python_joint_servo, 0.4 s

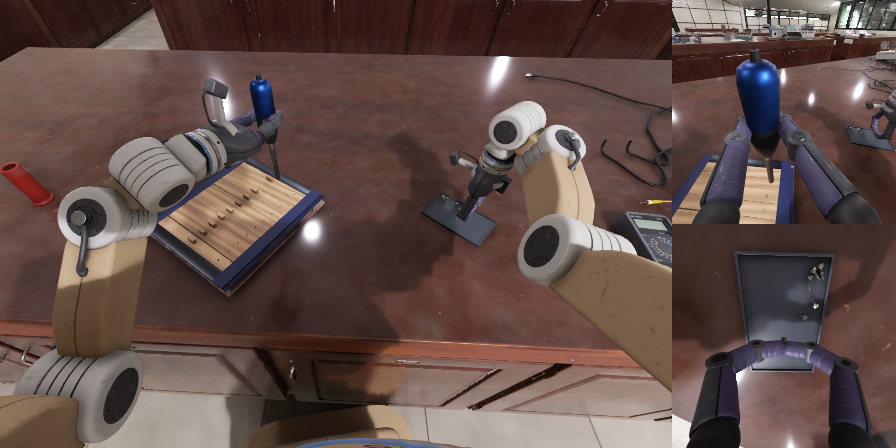R joints 52 8 25 52 -53 -106 82, 517 -377 24, 2 1 -100, 61 -79 1, 0, tips 0 -7 129, 0 6 130. L joints 35 -2 -12 100 -40 -44 124, 583 21 265, 77 -61 -18, -61 -79 6, 12, tips 0 -9 150, 0 -38 157. Torso joints 441. Base. Head -8 50. Camera 104 -12 545, 63 -9 -77, -14 -99 0
right.servo_j([0.915, 0.142, 0.432, 0.908, -0.922, -1.855, 1.425])
right.gripper.move(0.000)
right.move_thumb(0.000, -0.007, 0.129)
right.move_index(0.000, 0.006, 0.130)
left.servo_j([0.611, -0.041, -0.208, 1.748, -0.707, -0.774, 2.157])
left.gripper.move(0.012)
left.move_thumb(0.000, -0.009, 0.150)
left.move_index(0.000, -0.038, 0.157)
torso.move(0.441)
base.move(0.000, 0.000, 0.000)
head.move(-0.138, 0.874)

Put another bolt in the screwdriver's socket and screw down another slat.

right.servo_j([0.892, 0.112, 0.315, 0.995, -0.799, -1.724, 1.589])
right.gripper.move(0.001)
right.move_thumb(0.000, -0.005, 0.128)
right.move_index(0.000, 0.002, 0.126)
left.servo_j([0.612, -0.040, -0.208, 1.749, -0.708, -0.776, 2.158])
left.gripper.move(0.000)
left.move_thumb(0.004, -0.058, 0.109)
left.move_index(-0.004, 0.025, 0.140)
head.move(-0.137, 0.874)
